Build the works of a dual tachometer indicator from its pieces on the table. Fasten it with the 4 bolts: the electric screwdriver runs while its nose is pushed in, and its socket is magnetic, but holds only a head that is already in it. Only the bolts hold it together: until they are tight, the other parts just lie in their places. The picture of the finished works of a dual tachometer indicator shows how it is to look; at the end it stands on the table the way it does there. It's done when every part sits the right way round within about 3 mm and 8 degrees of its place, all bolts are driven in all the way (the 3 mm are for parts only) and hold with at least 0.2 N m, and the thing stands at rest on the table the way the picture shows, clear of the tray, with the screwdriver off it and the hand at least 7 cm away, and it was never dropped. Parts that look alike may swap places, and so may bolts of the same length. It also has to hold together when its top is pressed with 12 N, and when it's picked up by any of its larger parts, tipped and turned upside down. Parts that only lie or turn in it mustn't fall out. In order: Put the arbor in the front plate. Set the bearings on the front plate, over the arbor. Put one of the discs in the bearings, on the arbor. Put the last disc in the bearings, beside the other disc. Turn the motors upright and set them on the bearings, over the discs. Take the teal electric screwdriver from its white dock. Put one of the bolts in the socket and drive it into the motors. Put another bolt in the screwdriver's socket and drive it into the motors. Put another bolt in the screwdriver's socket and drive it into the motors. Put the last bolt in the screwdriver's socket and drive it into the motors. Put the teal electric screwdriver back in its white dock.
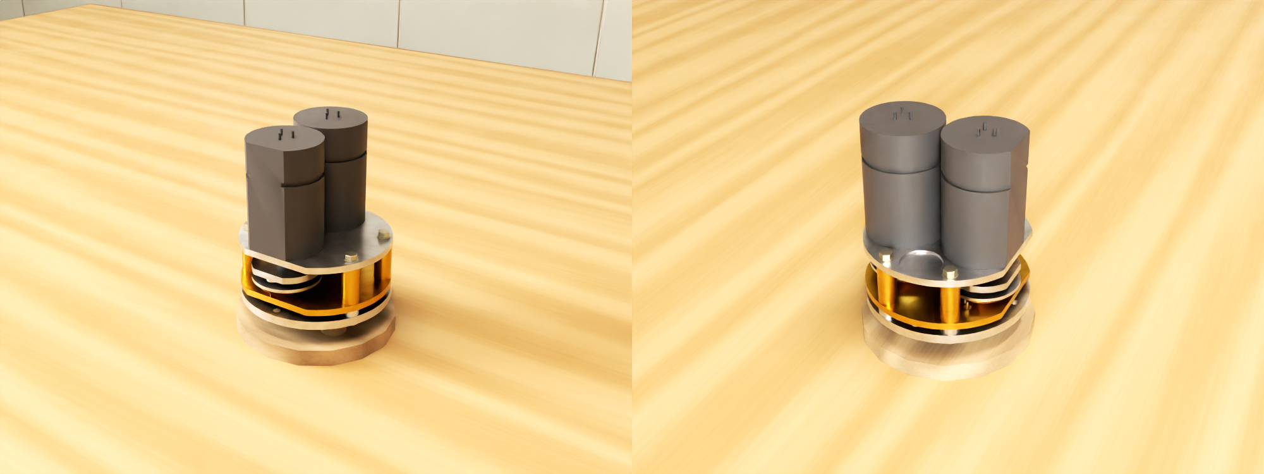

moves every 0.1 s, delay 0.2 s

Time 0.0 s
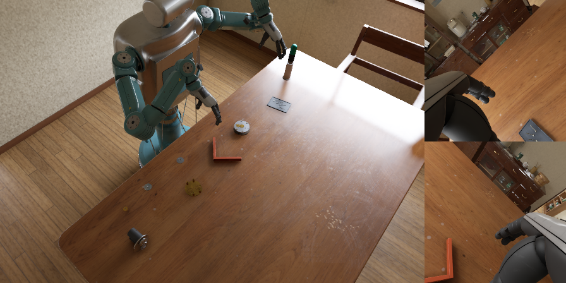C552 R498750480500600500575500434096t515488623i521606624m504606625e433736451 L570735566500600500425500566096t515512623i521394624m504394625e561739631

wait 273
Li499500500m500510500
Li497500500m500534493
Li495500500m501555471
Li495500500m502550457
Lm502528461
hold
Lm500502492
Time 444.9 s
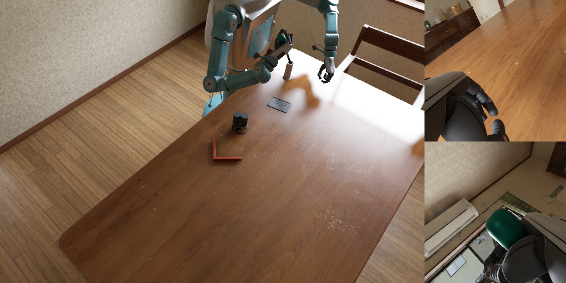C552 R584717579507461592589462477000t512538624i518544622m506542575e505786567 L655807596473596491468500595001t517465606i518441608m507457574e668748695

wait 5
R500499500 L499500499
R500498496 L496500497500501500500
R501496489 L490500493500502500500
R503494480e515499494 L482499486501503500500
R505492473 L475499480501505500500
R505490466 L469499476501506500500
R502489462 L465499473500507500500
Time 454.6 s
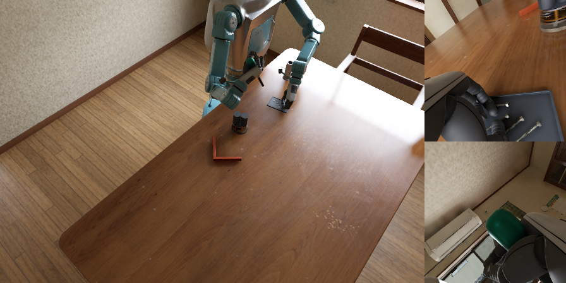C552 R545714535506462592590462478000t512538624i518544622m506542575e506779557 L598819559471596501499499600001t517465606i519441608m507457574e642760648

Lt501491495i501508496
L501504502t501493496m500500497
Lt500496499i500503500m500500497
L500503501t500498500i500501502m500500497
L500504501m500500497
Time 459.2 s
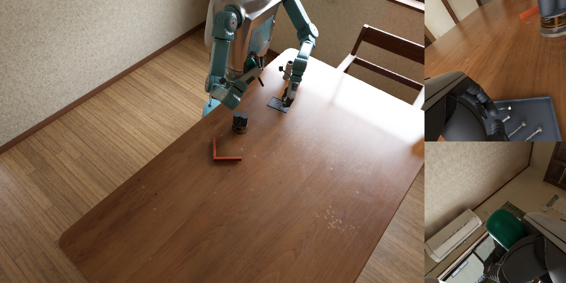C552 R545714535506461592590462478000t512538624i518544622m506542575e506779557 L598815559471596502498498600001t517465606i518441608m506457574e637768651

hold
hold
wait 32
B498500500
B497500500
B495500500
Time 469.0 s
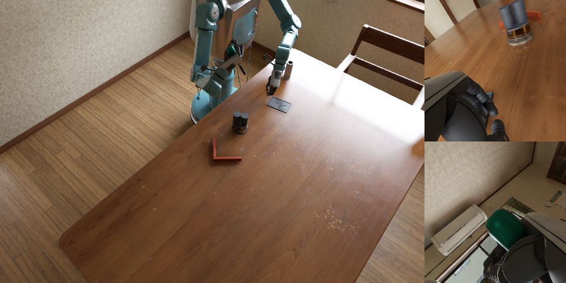C552 R527712553506461592590462478000t512538624i518544622m506542575e489778575 L580813578471596500497499600001t517465606i518441608m506457574e616767671

R519487485499501500500 L536497485497497500500
R514490489 L536500486497497500500
R510492493 L531502488497497500500
L523503491
L515502494
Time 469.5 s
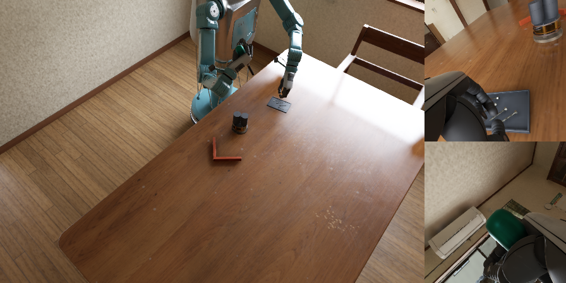C552 R535707546506461592590462478000t512538623i518544622m506542575e495772569 L597812570471596494492504600001t517465606i518441608m506457574e618763669

R500499500499500500500 L508501498499499500500
hold
hold
R500500501
hold
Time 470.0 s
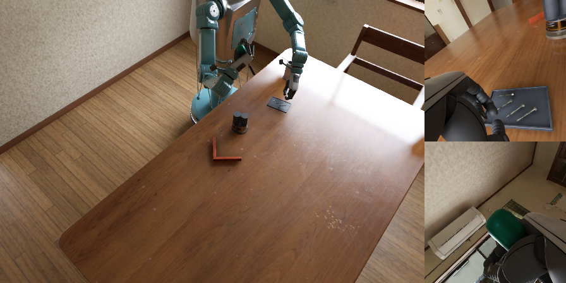C552 R536706546506462592590462478000t512538623i518544622m506542575e496771568 L602812569471595493491505599001t517465606i518441608m506457574e618763669

hold
L500500500
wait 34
L499500500t500496500i500505500
L496501500501499500500
L492502499503499500500t500496500i501505500
L488503498505498500500i501505499e498492492
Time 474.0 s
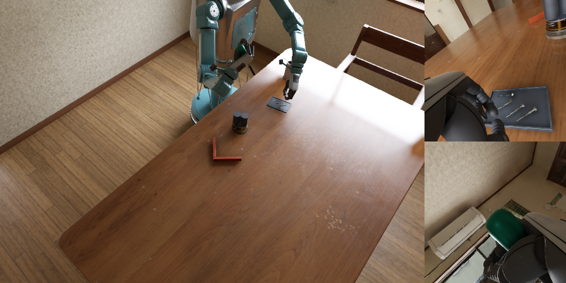C552 R536707546506462592590462478000t512538623i518544622m506542575e496771568 L601812569471596493490505599000t517463606i518444608m506457574e618763669

L484503498506497500500e498488489
L481504497507496501500t500497500e494487486
L479505497507496501500t500496500i500502500e490487485
L480506497507496501500t500499499i500502499m500499499e489488485
L485506497506497501500t501497498i501505498m500500497
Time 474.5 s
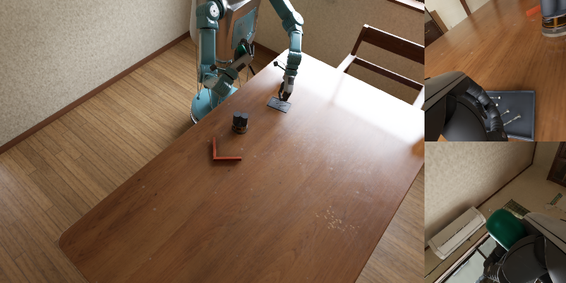C552 R536707546506462592590462478000t512538623i518544622m506542575e496771568 L592815568470596502485494599000t517460607i519447608m506457574e615757662

L491506498504498500500t501496497i501506497m500500497
L495505500502499500500m500500497
L497505501m500500497
L499504500m500500497
Lm500500497
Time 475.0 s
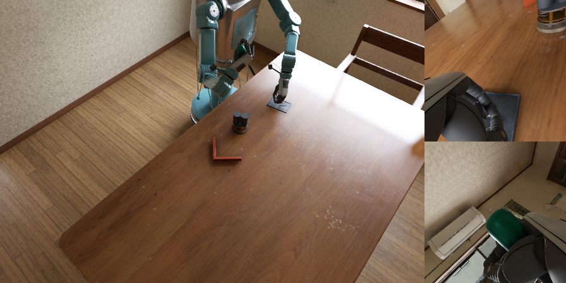C552 R536707546506462592590462478000t512538623i518544622m506542575e496771568 L588818567470595507482487597000t518460606i519449608m506457570e610756659

L500500500m500500497
Lm500500497
Lm500500497
Lm500500497
Lm500499498
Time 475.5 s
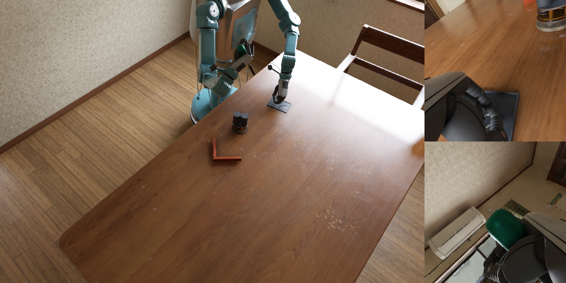C552 R536707546506462592590462478000t512538623i518544622m506542575e496771568 L588818567470595507482487597000t518460606i519449608m506457566e610756659

L500502500m500499498
L500503500
Lm500499499
hold
hold
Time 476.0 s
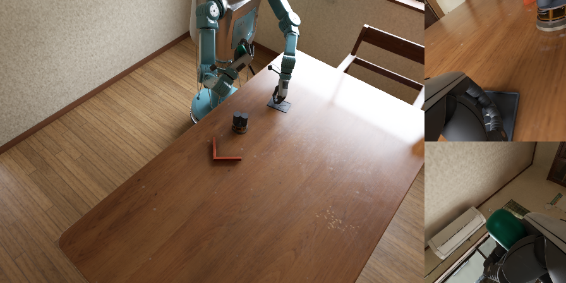C552 R536707546506462592590462478000t512538623i518544622m506542575e496771568 L588818567470595506482488598000t518460606i519449607m506455563e610756659

hold
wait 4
L500502499
L500502497
L501502496
L501502497
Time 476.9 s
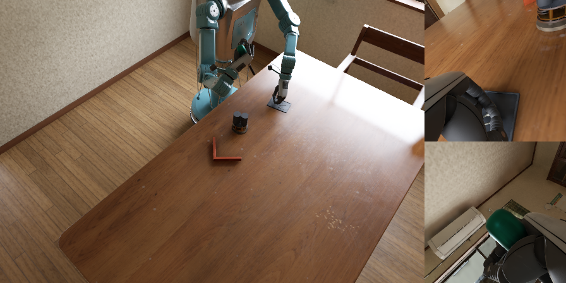C552 R536707546506462592590462478000t512538623i518544622m506542575e496771568 L588818567470595506482488598000t518460606i519449607m506455563e609756658

L501502497i501503498
L500501497t501496498m500500501
L500501497
L501501497m500501502
hold
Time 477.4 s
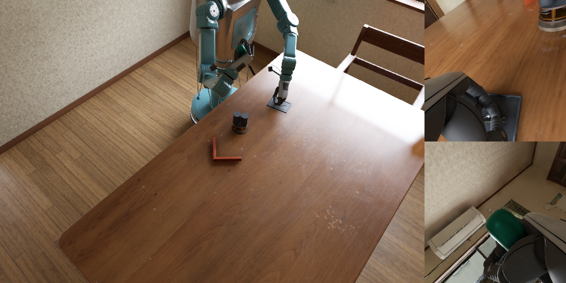C552 R536707546506462592590462478000t512538623i518544622m506542575e496771568 L588819565470595507482487598000t518460606i520449607m506455563e607755656

hold
Lm500500501
hold
Le486520505
Lm500500501
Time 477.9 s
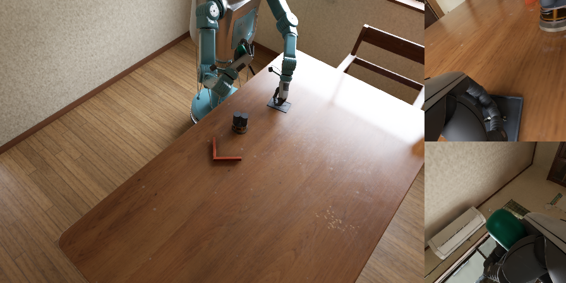C552 R536707546506462592590462478000t512538623i518544622m506542575e496771568 L588819564470595507482487597000t518460606i520449607m506456565e606755656

L501501501i500504498m500500502
L501498500m500501503
L502495501499499500500e507496502
L506492502498499499500t501495498m500500502
L514491503497500499500t500497498i500502498m500500502e520497508
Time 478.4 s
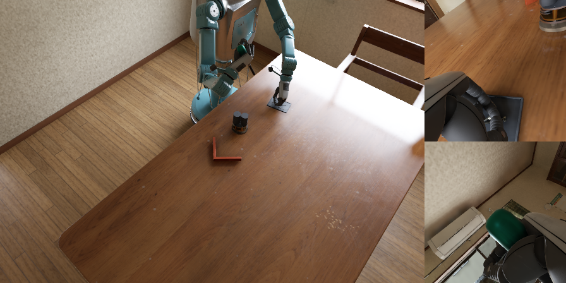C552 R536707546506462592590462478000t512538623i518544622m506542575e496771568 L588818564470595506481488597000t518460606i519449607m506457568e603760657

L520490504495501499500t500502500i500496500m500501503e525497511
L525490505494500499500t500505500i499492500m500501504e527495513
L525490505494500499500i499493501
L520493504495500500500m500500502e519495510
L514496503497500500500t500502500m500499502
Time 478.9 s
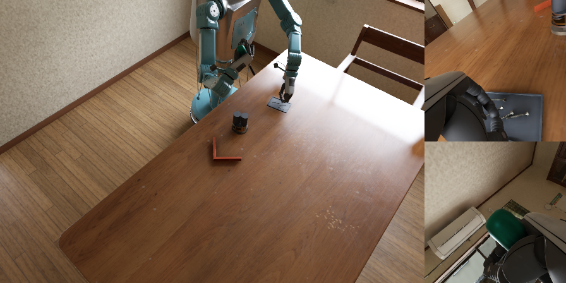C552 R536706546506462592590462478000t512538623i518544622m506542575e496771568 L599813566472596498481497598000t518463606i519443607m506458572e615758663

L507498502
hold
hold
hold
hold
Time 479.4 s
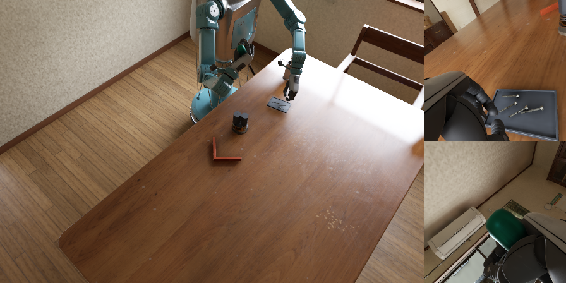C552 R536707546506462592590462478000t512538623i518544622m506542575e496771568 L602812567472596495481499598001t518465606i518441608m506457574e618757665

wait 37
L500501499
L498503496500501500500e496496495
L495506491500503500500
L492509485500504500500e480491480
L490511482500504501500
L493511484500504500500
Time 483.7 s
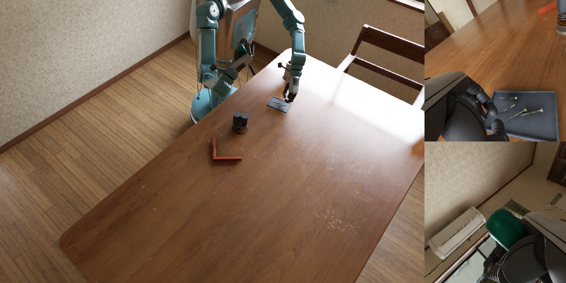C552 R536707546506462592590462478000t512538623i518544622m506542575e496771568 L600815563471596497485499599001t518465606i518441608m506457574e614755660

L495511490500503500500
L497509495
L499506499
hold
L501501500
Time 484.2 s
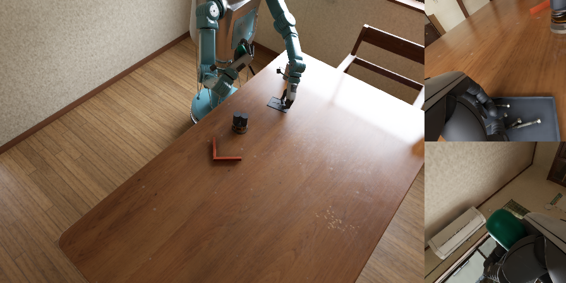C552 R536707546506462592590462478000t512538623i518544622m506542575e496771568 L598819559471596498489499599001t518465606i518441608m506457574e601752652

hold
hold
hold
Lt500501501
hold
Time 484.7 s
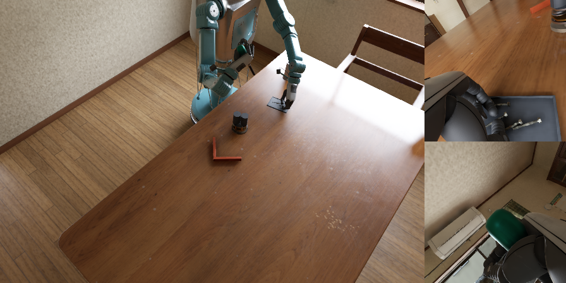C552 R536707546506462592590462478000t512538623i518544622m506542575e496771568 L598819559471596498489499599001t518465606i518441608m506457574e600752652

L500501501
L500503501
L499505500
L499505500t499501501
hold
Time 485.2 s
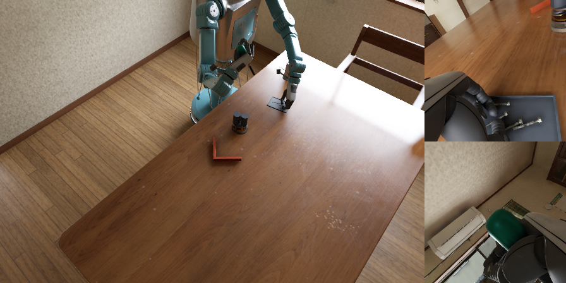C552 R536707546506462592590462478000t512538623i518544622m506542575e496771568 L598819558471596498489499599001t518465606i518441608m506457574e599752651

L500504502i500499500
Lt499499501i500501500
Lt500499500
Lt500496498i500505498m500500498
Lt500494497i501507497m500500497
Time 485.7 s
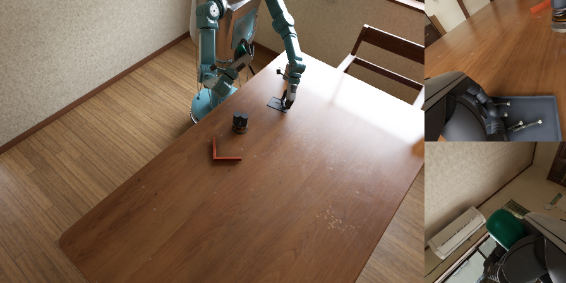C552 R536707546506462592590462478000t512538623i518544622m506542575e496771568 L598820558471596497489499599000t518463606i518442607m506457574e599752651

Lt500496498i501505498m500500497
Lt501496499i501504498m500500497
L499502501i501504498m500500497
L499503500t501495498i501505498m500500497
Li501506498m500500497
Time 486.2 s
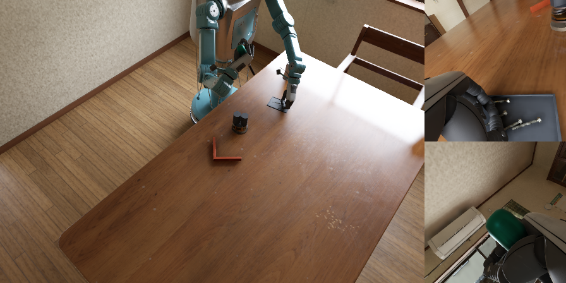C552 R536707546506462592590462478000t512538623i518544622m506542575e496771568 L598820559471596498489499599000t518460604i519446606m507457570e599752651

L499504501m500500497
L499504501t500494498m500500497
Lm500500497
hold
Lt500494497m500499498
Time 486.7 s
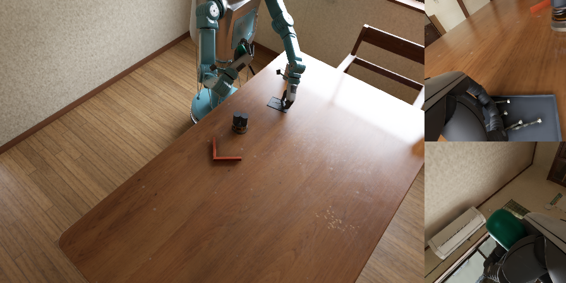C552 R536707546506462592590462478000t512538623i518544622m506542575e496771568 L598820558471596498489499599000t519460605i520447606m507457565e598751650

hold
Lm500499499
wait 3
Le494506501
Lt500495498i500504498
L500502502t500498499i500502499m500499498
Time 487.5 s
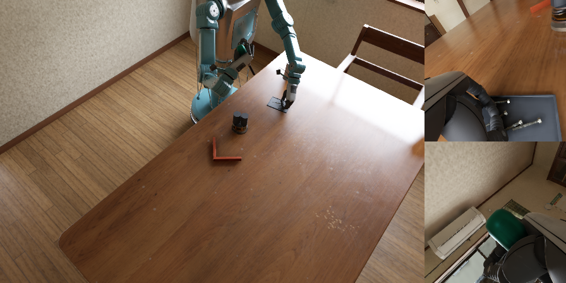C552 R536707546506462592590462478000t512538623i518544622m506542575e496771568 L598820558471596497489499599000t518460605i520447606m507455563e598752650

L500500502t499500500i499500500m500499500
L501497501m500500501
L501492500m500501503
L500489500t500499500i500501500m500501503e512502505
L499489501
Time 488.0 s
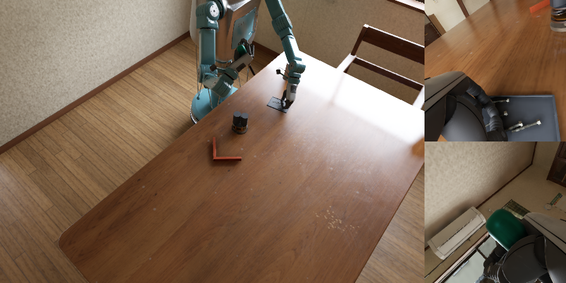C552 R536707546506462592590462478000t512538623i518544622m506542575e496771568 L598819559471596498489499599000t518460605i519446607m507455563e599755652

L500491501
L500494500t501498500m500500501
L500497500
Li500502499
Lt500498499
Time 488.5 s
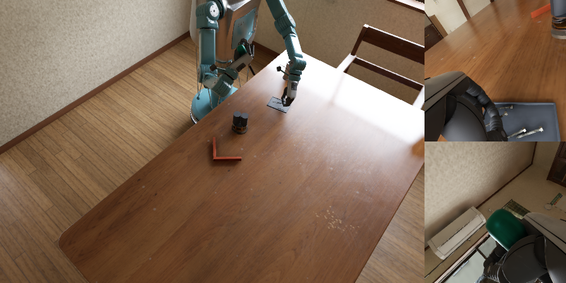C552 R536707546506462592590462478000t512538623i518544622m506542575e496771568 L598815559471596498489499599000t518459605i519446607m507456566e603755654

hold
hold
hold
L500500501500499502500e506499502
L501499504499498504500
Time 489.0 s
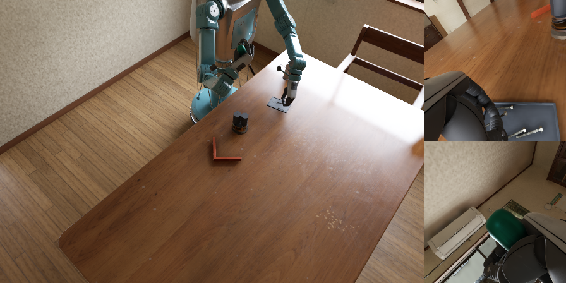C552 R536707546506462592590462478000t512538623i518544622m506542575e496771568 L598815559471596498489499599000t518459606i519446607m507456566e603755654

L505499509498497509500
L506498514496495514500e525513523
R501500502 L507499519495493519500e531515531
R504501505 L508499524494491523500
R509504511 L512497528493490525500
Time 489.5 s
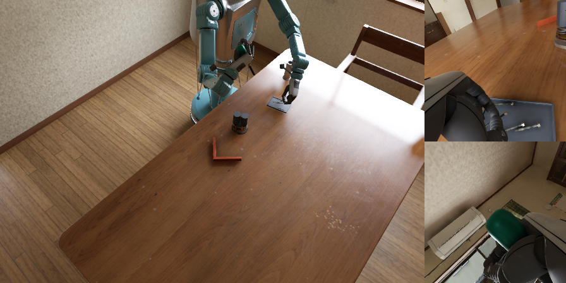C552 R536707546506462592590462478000t512538623i518544622m506542575e496771568 L599814564454588491481501598000t518459606i519446607m507456566e614760663

R515506518 L516493530493490523500
R522510526 L520489534493490521500
R527512531 L523486538493490519500e516519553
R530514534 L524484542492490517500
R531515536 L523482543492491515500
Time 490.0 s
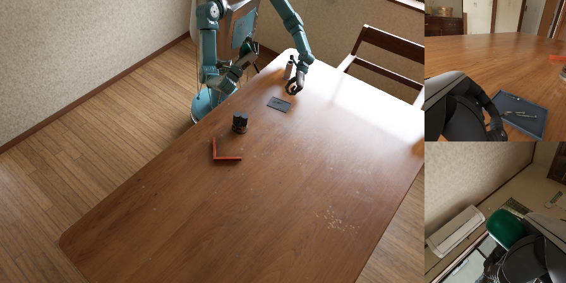C552 R545711557506462592590462478000t512538623i518544622m506542575e499778575 L607809579428563470463502593000t518459606i519446607m507456566e624773688

R531515536 L521481544493492513500
R531514536 L519480544494494511500i500502500
R531513536 L516479545495495509500
R532512536 L513478545495496507500e504496549
R531512536e506509519 L511479543495497506500
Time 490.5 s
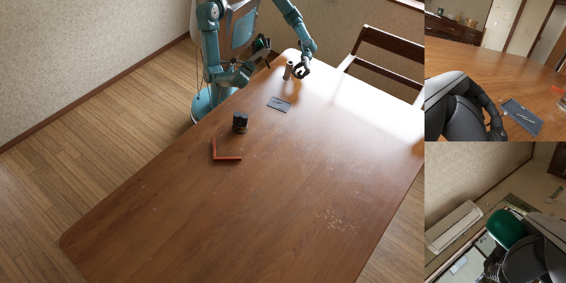C552 R561718575506461592590462478000t512538623i518544622m506542575e505787588 L616798602422542453450503587000t518459606i519447608m507456566e627777716

R530512537e499507515 L507481539496498506500i501503498
R529513537e495505510 L506483530497498504500
R531514535e499505510 L505488520498498503500
R531514535e500504507 L503494511
R531513536e501502504 L501498505
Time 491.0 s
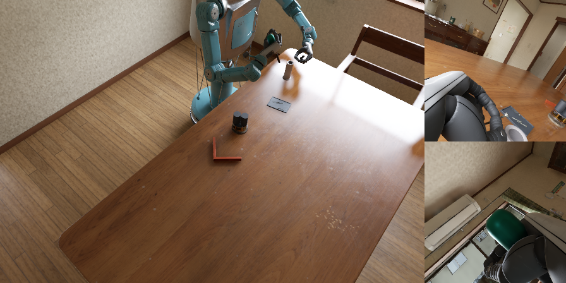C552 R575724592506462592590461478000t512538623i518544622m506542575e506790595 L621789618422533447446504584000t518459605i519446608m507456566e627774733

R531514536e503500502
R532515534e505499499 Lt501498499
R530514532499501500500e506497496
R526512529
R520508523e510500504
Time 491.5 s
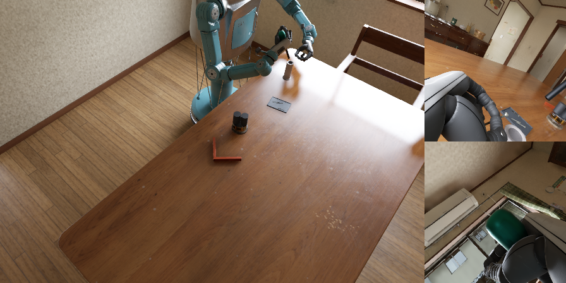C552 R593733612506462592590461478000t512538623i518544622m506542575e508791597 L621788620422532447445504583000t518459605i519446608m507456566e627774736

R514506516
R508504509
hold
L500500500
hold
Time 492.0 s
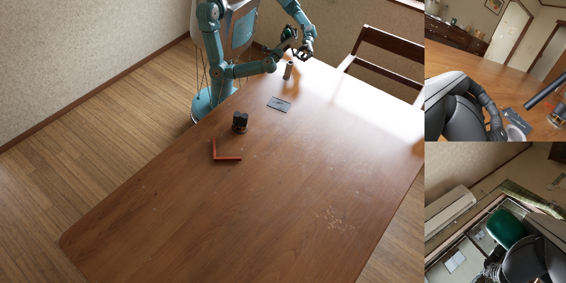C552 R600736620506462592589461478000t512539623i518544622m506542575e512792600 L621788620422532447445504583000t518459605i519446608m507456566e627774736

hold
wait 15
L500500500500501500500
L500500500501504502500
L499499499503508504500
L498499499505513507500
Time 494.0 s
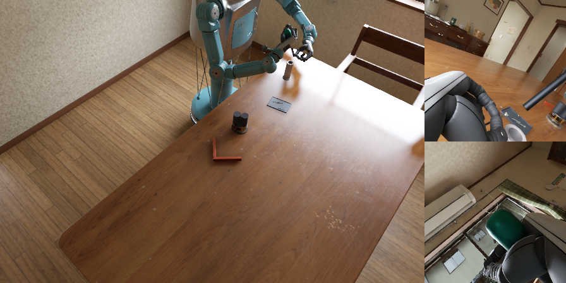C552 R600736620507462592589461478000t512539623i518544622m506542575e512792600 L621788620420532449447503585000t518459605i519446608m507456566e627774735

L497499499506516508500
L497498498505517508500
L497498498505517508500
L496498498506517508500
L496498498506517508500
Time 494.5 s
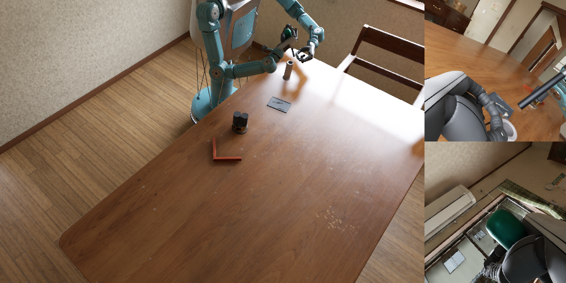C552 R600736620507462592589461478000t512539623i518544622m506542575e512792600 L619787620406523475472490595000t518459605i519446608m507456566e631773722

L496498498506517508500
L496499499506516507500
L497500499505513505500
L498500499503509504500
hold
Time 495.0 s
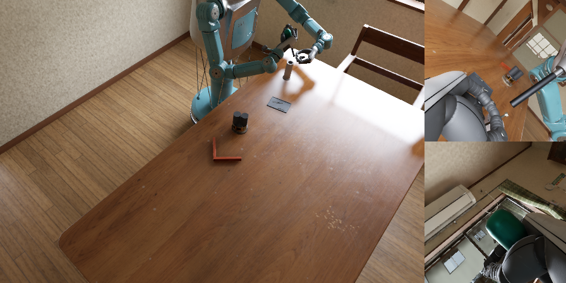C552 R600736620507462592589461478000t512539623i518544622m506542575e512792600 L617786621401511504502478597000t518459605i519446608m507456566e633770706

hold
hold
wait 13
Li500503498
L497500495496500508500t501496498i501505497
L494500489490499517500t501495497i501506496m500500499
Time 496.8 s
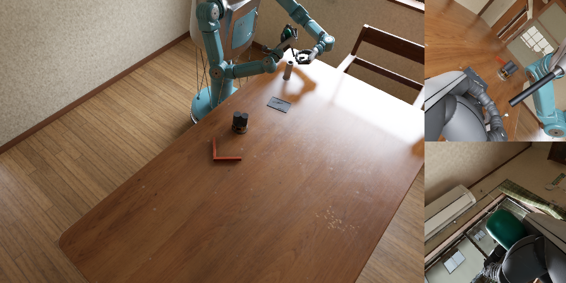C552 R600736620507462592589461478000t512539623i518544622m506542575e512792600 L617786621401509508505477597000t518459605i519446608m507456566e633769704

L493500489491499515500m500500498
L496498495496500507500
L499496499i501506497m500499498
L499497499
L498498499
